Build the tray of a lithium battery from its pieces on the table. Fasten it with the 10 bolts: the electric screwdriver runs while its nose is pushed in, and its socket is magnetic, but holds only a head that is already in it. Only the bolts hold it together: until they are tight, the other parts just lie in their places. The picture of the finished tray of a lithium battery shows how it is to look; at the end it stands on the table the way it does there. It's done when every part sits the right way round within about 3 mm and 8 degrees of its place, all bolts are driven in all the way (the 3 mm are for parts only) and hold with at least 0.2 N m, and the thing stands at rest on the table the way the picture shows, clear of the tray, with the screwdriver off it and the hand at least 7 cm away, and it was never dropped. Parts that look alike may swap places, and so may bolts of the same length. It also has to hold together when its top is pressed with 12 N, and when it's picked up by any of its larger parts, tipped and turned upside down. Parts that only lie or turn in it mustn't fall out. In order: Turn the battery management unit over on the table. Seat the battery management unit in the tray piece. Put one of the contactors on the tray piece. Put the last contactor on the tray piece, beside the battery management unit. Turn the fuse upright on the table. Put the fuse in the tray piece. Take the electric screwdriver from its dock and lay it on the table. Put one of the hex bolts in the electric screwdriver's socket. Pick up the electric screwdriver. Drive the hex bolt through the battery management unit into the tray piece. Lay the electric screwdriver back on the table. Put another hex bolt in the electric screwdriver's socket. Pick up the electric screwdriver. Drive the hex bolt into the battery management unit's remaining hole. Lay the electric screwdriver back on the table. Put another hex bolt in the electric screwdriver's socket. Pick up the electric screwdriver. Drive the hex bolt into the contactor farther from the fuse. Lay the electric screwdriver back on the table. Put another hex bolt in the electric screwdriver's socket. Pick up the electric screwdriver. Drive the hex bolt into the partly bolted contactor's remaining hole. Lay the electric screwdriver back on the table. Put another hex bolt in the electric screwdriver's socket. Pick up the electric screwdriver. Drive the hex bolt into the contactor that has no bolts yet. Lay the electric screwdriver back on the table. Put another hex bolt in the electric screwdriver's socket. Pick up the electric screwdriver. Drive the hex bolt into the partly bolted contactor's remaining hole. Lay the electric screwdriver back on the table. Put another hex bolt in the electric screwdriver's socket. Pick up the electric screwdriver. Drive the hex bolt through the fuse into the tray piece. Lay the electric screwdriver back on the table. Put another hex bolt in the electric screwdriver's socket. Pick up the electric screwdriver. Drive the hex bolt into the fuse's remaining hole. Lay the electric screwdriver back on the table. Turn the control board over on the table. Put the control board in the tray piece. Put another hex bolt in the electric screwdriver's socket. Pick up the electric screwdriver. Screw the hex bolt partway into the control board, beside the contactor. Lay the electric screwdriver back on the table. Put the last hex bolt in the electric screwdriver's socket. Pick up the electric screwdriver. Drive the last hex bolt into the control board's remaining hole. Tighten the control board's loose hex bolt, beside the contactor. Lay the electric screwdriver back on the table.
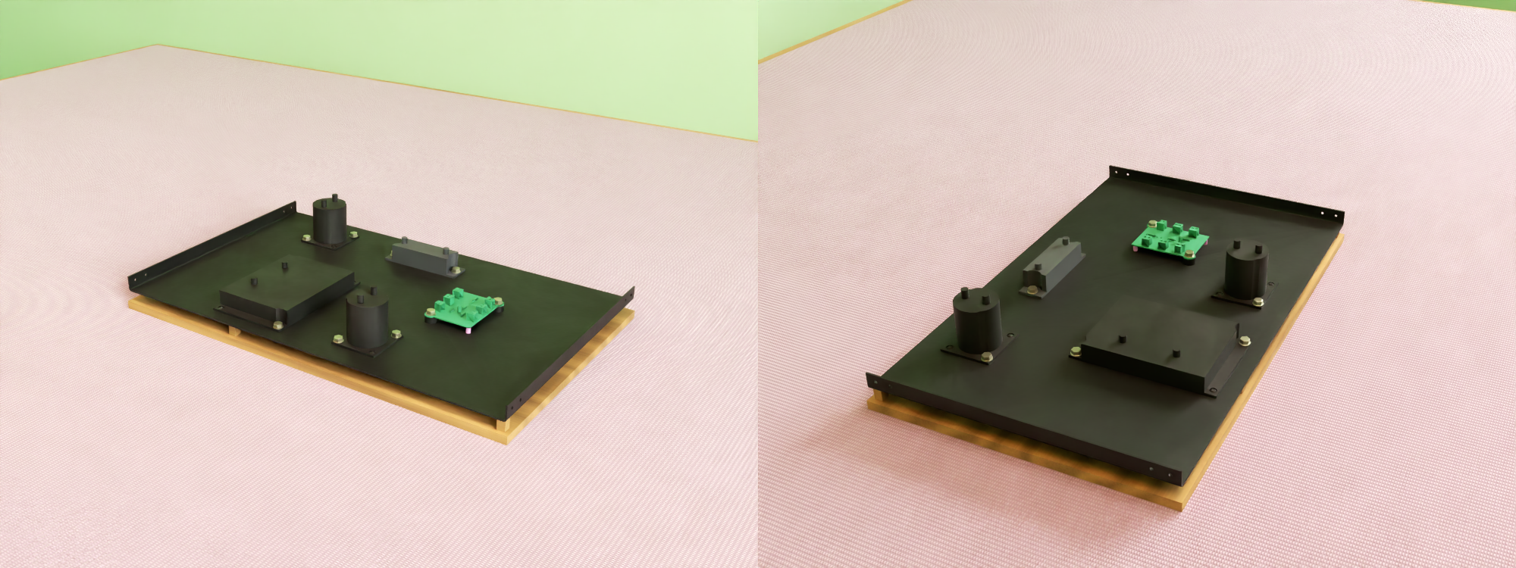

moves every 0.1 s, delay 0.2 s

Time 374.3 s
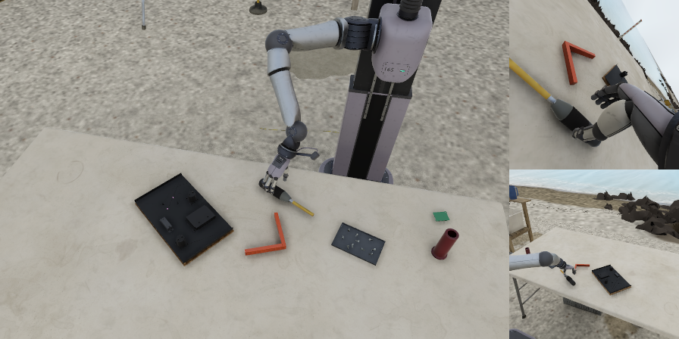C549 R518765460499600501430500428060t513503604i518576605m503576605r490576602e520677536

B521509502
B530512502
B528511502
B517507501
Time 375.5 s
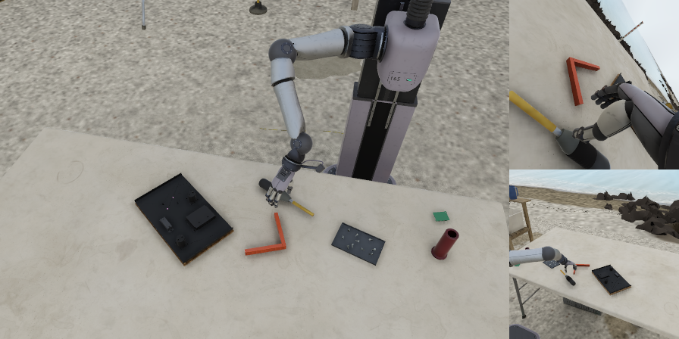C549 R521765446499600501431500428060t513503604i518576605m503576605r490576602e523677522

hold
hold
hold
hold
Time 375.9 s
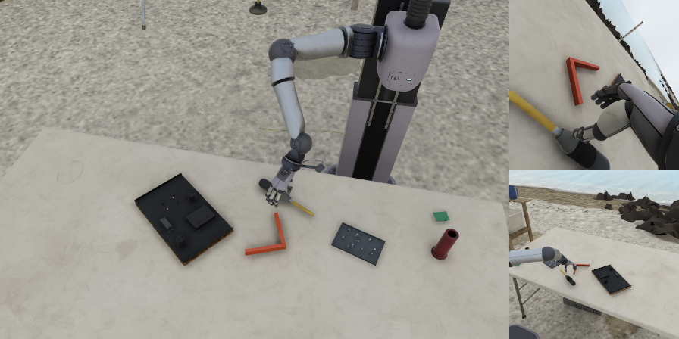C549 R521765446499600501431500428060t513503604i518576605m503576605r490576602e523677522

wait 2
Rt500499500i499501500m500497500
Rt500495500i498505500m500486495r500491499
Rt500491500i496510499m501466478r500469487
Rt500489499i496511498m502465464r502459466
Rt500491499i497508499m502477468r502470460
Rr502488467
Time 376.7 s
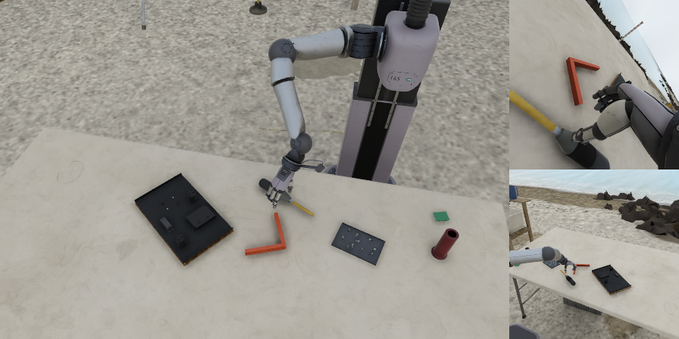C549 R521765446499600501431500428057t512495604i514585605m504544585r490546589e523677522

Rm500498493
Rm500499495
Rm500500496r500500498
hold
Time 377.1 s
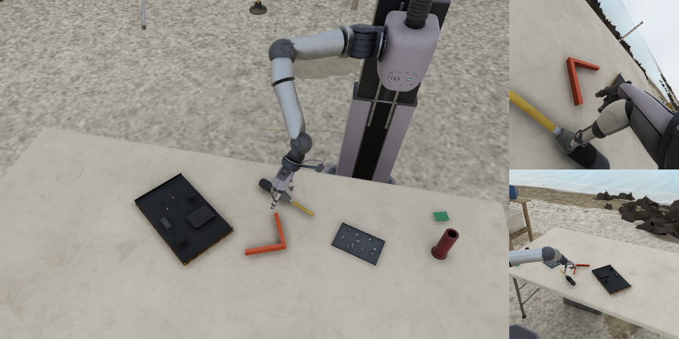C549 R521765446499600501431500428060t512490603i513589604m505536565r492534557e523677522

R508498496t500509500i499491499
R524496486500501500500t501513496i500483490
R539495478500502500500t500515490i500484488
R548495473t500513487i501489488
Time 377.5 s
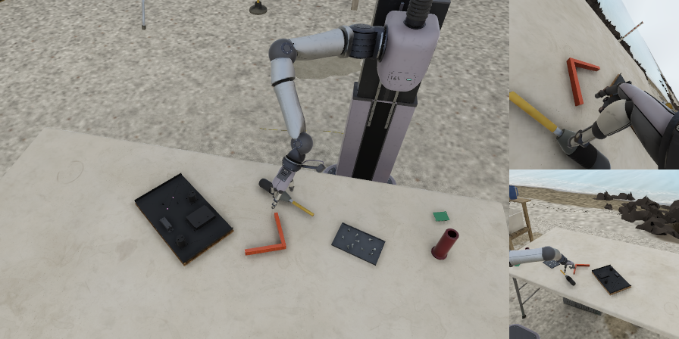C549 R523764445499600501431500428047t513497603i512578603m505536563r492534556e523677520

R551495473500502500500t500511490i501490495
R551493472500502500500t501511495i501490499e522499463
R551491472500502500500t501510498i501488500
R550490473500502500500t501512499i501488500
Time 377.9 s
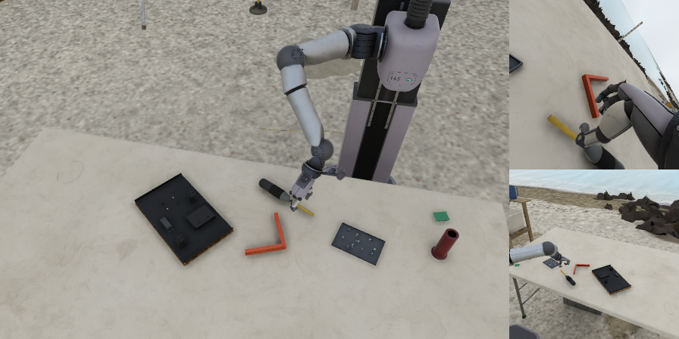C549 R540763435499600501429500430025t513513591i514563592m505536563r492534556e530676507

R549490474500502500500i501495500
R548491474500502500500i501495500
R549491473499502500500t500504500i500497500
R549493473499502500500t500499500i500497499m500500499
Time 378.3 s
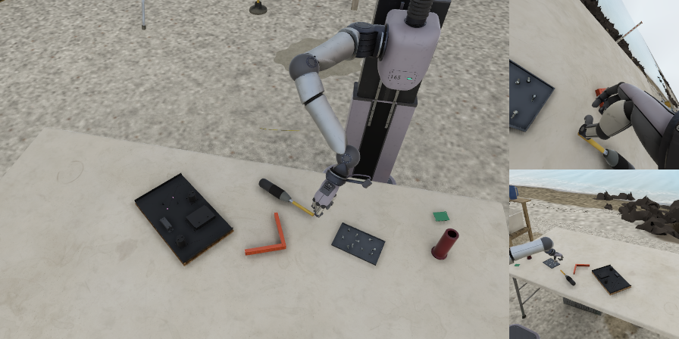C549 R556759426499600501427500431008t514524590i515554592m505536563r492534556e540675495

R550493473499502500500t500503498i501490496m500500498r500500498e537507473
R550492474500502500500t501512494i503484491m500500497
R543492478500502500500t502519490i504481488m500500497r500500497
R528493486t502515493i502490494m500500497
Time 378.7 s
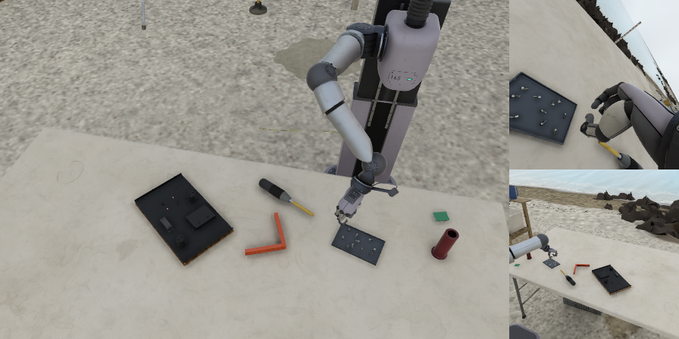C549 R573758416499600501425500433000t514528588i516544588m505536561r492534555e553677485

R513497495t500497503i498509505m500500502r500500502
Rt500496503i498509504m500500502
hold
Rt500497502m500500502
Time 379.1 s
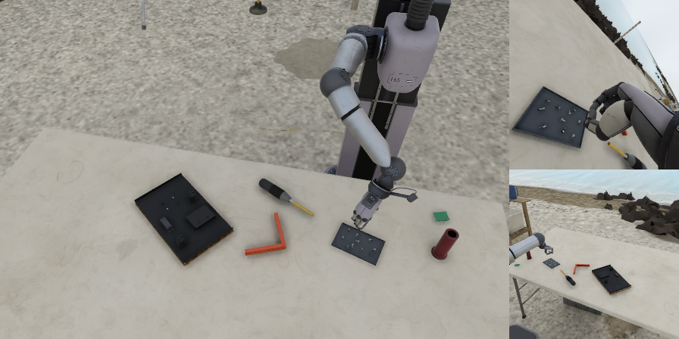C549 R580756413499600501425500434000t514532588i516544589m505536560r492534554e558678482

hold
hold
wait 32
R502506497500492500500
R503515491500480500500
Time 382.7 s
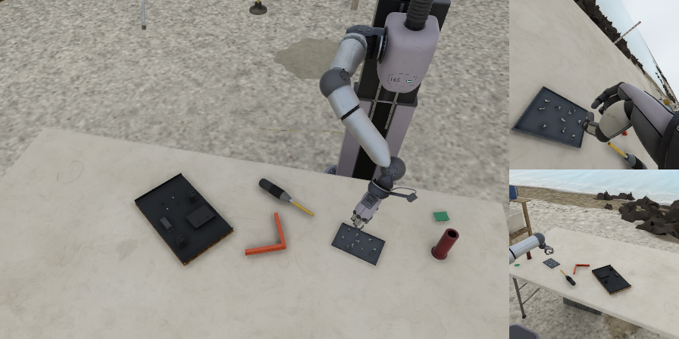C549 R580756413499600501425500434002t514528591i515550592m505536563r492534556e558678482

R504523488500470500500
R503525487500466500500
R503524487499465500500
R503525487499465500500
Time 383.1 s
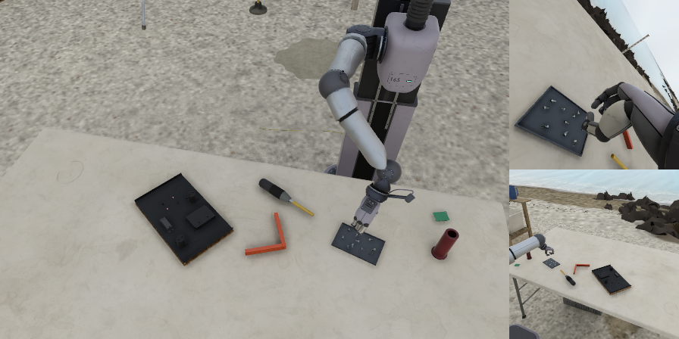C549 R580762409499600501442500418002t514528591i515550592m505536563r492534556e557681482

R503519490499473500500
R502511495499484500500
hold
hold
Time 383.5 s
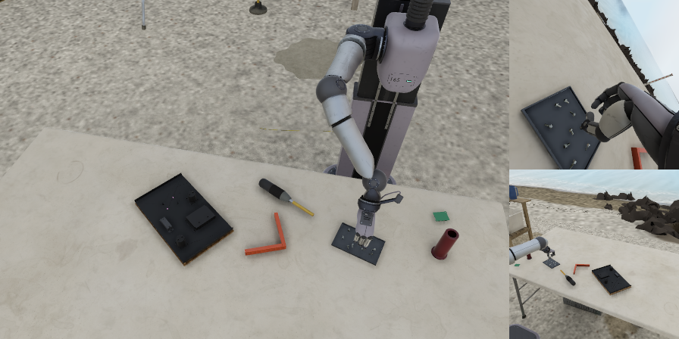C549 R581770405499600500476500403002t514528591i515550592m505536563r492534556e557686483

hold
hold
hold
hold
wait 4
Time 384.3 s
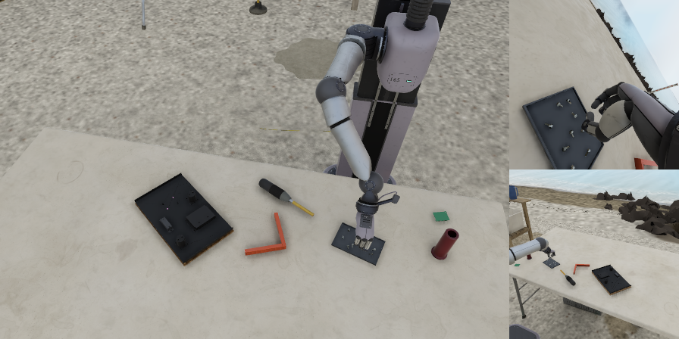C549 R581770405499600500479499402002t514528591i515550592m505536563r492534556e557686483

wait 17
R502506500500497500500
R503516500500492500500
R504524500500490500500
R503525499500491500500
R502519500500493500500
hold
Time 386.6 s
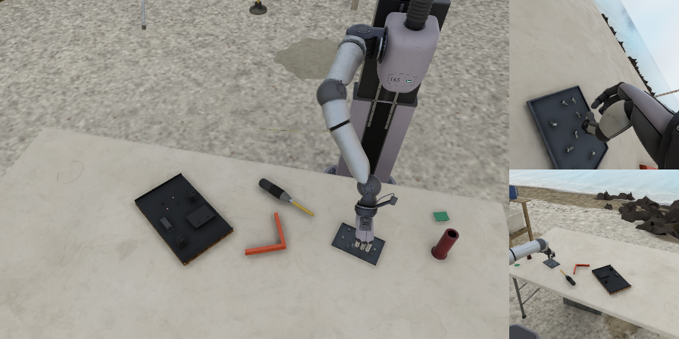C549 R581775404499600500486500401002t514528591i515550592m505536563r492534556e558689483

hold
hold
hold
hold
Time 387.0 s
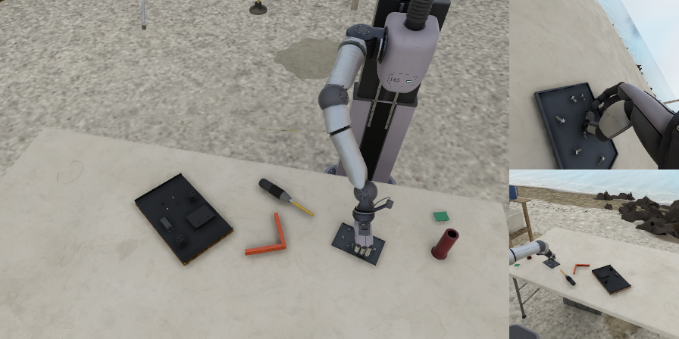C549 R581780404499600500492500400002t514528591i515550592m505536563r492534556e559692482

hold
R501500500
R501502500
R501504500
R501506501
R501505501
R501505501
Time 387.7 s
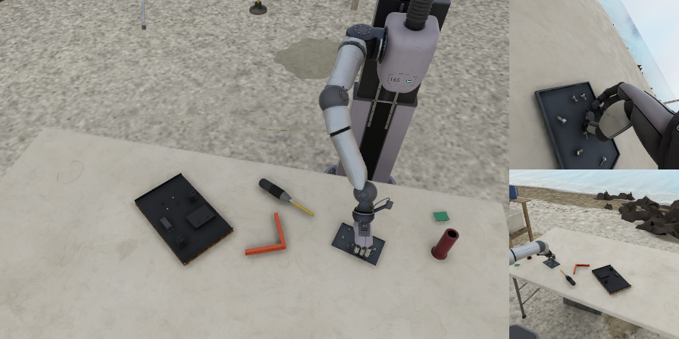C549 R581781404499600500492500400002t514528591i515550592m505536563r492534556e559693482

R501504502
R501499501
hold
Ri500500501
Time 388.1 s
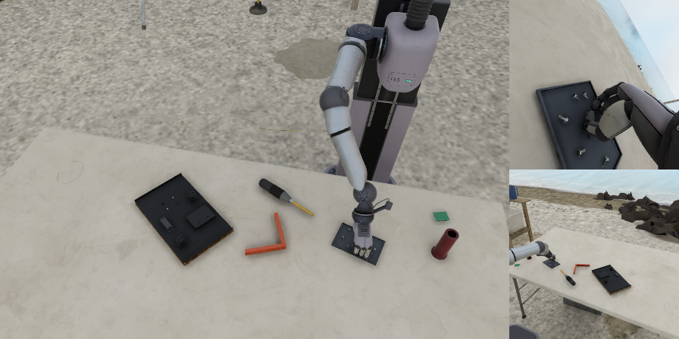C549 R581782404499600499492499400002t514529590i515550591m505536563r492534556e560694482

hold
hold
Ri500501501
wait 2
R501500500
R501501500t500501500i499500500
Rt500503499i500497499m500500499r500500499
R501501500t501506498i501495498m500500497r500500497
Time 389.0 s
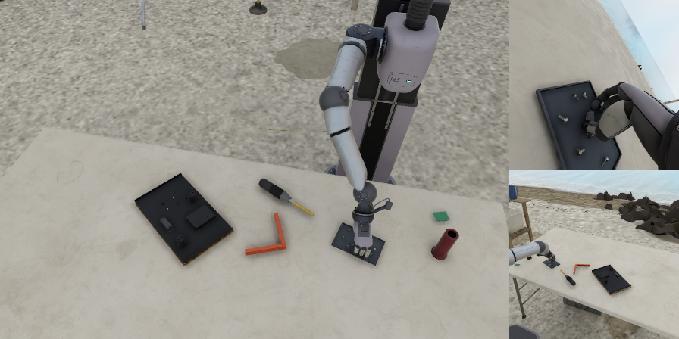C549 R581781404499600500492500400002t514528591i515550592m505536563r492534556e560693482

Rt501507497i501494497
Ri501495498m500500497
Rm500500497r500500498
Rr500500498
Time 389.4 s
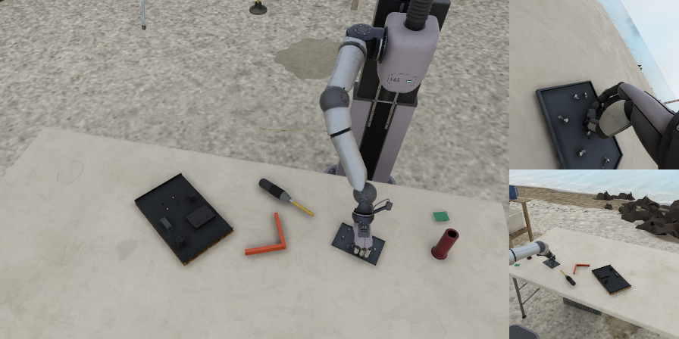C549 R582782404499600500492500400000t515534589i516546590m505536559r492534553e560694482

Rt500503499m500500497r500500498
Ri501496499r500500498
Rt500504499m500500497r500500498
Rr500500498
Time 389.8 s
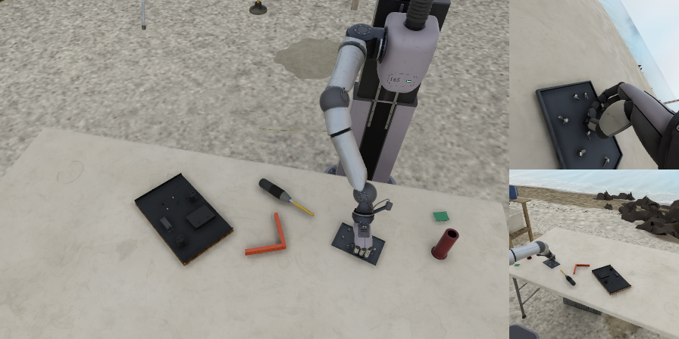C549 R582782404499600500492500400000t515534589i516545590m505536556r492534551e560694482

Rt500505498i500495498r500501498
Rm500501499r500501498
Rm500501499
Rr500501499
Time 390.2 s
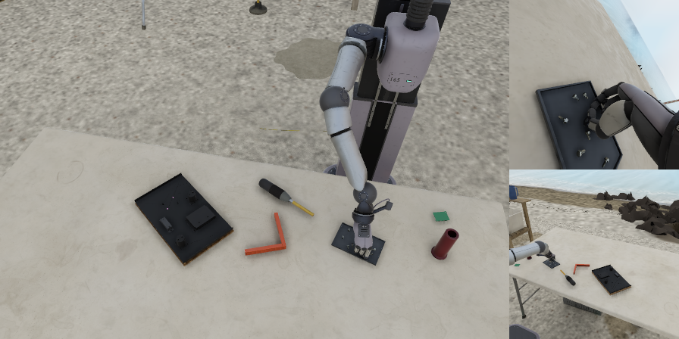C549 R582782404499600500492500400000t515534590i516545591m505536554r492535548e560694482

Rm500501499r500501499
hold
Rt501504498
Rt501503498i501496498
R500499501t501502499i501497499
R500497501t500502499i500498499m500500501
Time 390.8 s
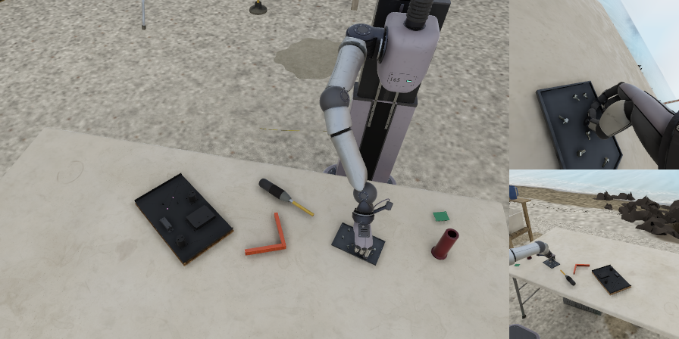C549 R582782404499600500492500400000t515534590i516545591m505538553r492536547e560694482

R501495501r500499501
R501492501t500501500m500499502r500499502
R501489501m500499502
R501486501r500500502
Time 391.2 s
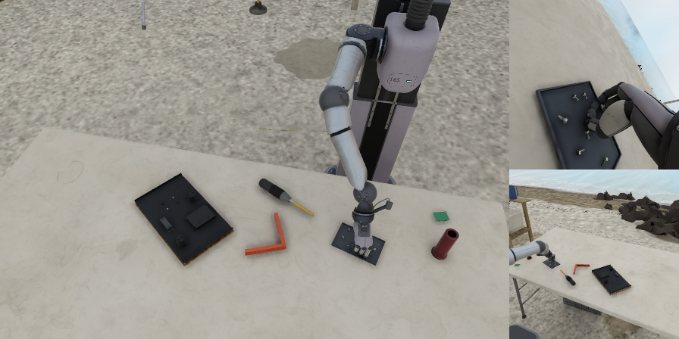C549 R582781404499600500492500400000t515534590i516545591m505538554r492535548e560693482

R501482501m500500502
R501479501
R501479501r500499501
R501480500m500500501
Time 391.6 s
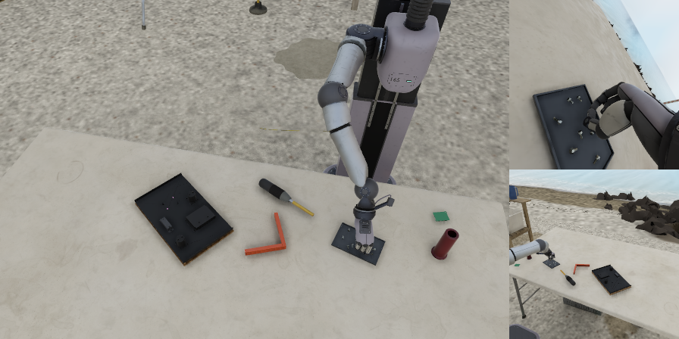C549 R582775404499600500491500400000t515534590i516545591m505537556r492535550e558688482

R501483500
R501486500
R501490501m500500501
Rr500500501
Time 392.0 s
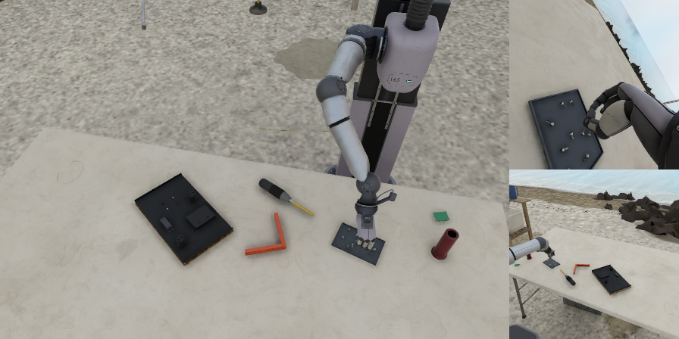C549 R582769404499600500492500400000t515534590i516545591m506537557r492534550e556684483

R501497501
hold
hold
hold
hold
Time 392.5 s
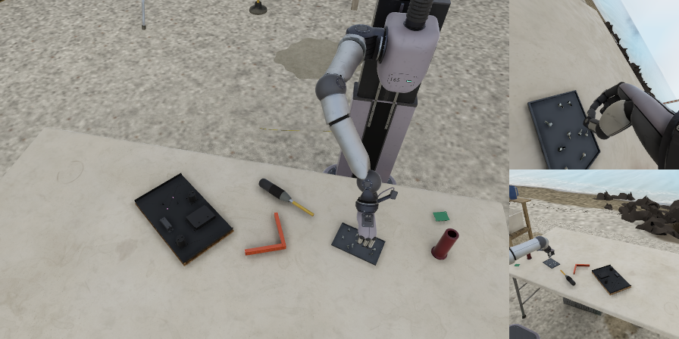C549 R582768404499600500492500400000t515534590i516545591m506537557r492534551e556683483

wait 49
R500499501500501500500
R498499502501502500500
R495499503501503500500
R491499506502505501500
R486500509503508501500
R481500512504510501500
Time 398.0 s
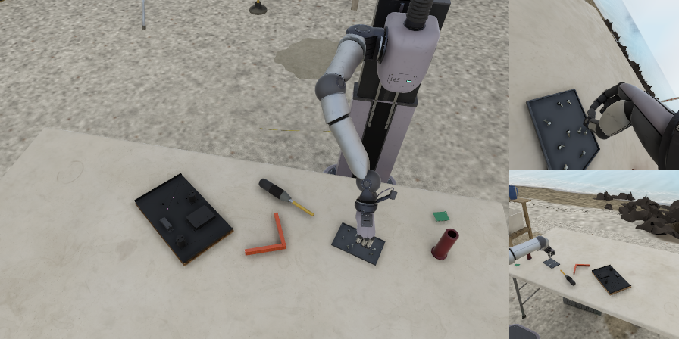C549 R580768405499600501488501401000t515534590i516545591m506537557r492534551e555683483

R475500515506513501500
R469499518507516500500e485497509
R464500522508518500500
R461501525508520499500
